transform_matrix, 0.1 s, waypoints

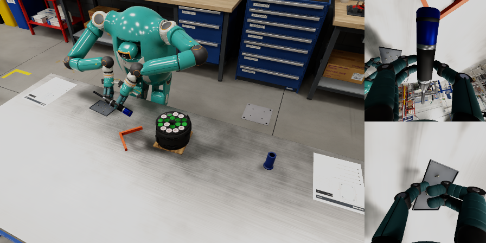R 326 -58 37, 31 9 -95, 91 27 33, 0, tips 0 0 145, 12 11 108, -12 11 109. L 483 131 173, 29 -46 -84, 95 25 19, 28, tips 0 23 145, 12 -22 146, -12 -22 146. Base. Camera 1305 875 1007, -68 -31 -67, -41 91 -1
right matrix: -0.284 0.907 0.312 0.326 0.959 0.269 0.092 -0.058 -0.001 0.325 -0.946 0.037; gripper: 0.000; thumb: 0.000 0.000 0.145; index: 0.012 0.011 0.108; middle: -0.012 0.011 0.109
left matrix: -0.122 0.949 0.290 0.483 0.853 0.250 -0.458 0.131 -0.507 0.192 -0.840 0.173; gripper: 0.028; thumb: 0.000 0.023 0.145; index: 0.012 -0.022 0.146; middle: -0.012 -0.022 0.146
base: 0.000 0.000 0.000

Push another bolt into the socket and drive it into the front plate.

right matrix: -0.287 0.905 0.313 0.326 0.958 0.270 0.097 -0.058 0.003 0.327 -0.945 0.037; index: 0.012 0.012 0.109
left matrix: 0.142 0.933 0.331 0.491 0.935 -0.017 -0.353 0.108 -0.324 0.360 -0.875 0.160; gripper: 0.013; thumb: 0.000 -0.001 0.136; index: 0.012 -0.003 0.138; middle: -0.012 -0.004 0.139
